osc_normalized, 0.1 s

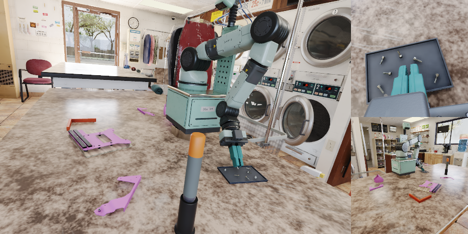R 3 374 35, 19 69 -70, 97 -24 2, 5. Camera 500 835 371, -42 -86 -28, -91 41 10

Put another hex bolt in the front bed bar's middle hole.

[0.113, 0.016, 0.023, -0.044, -0.091, 0.049, 1.00]
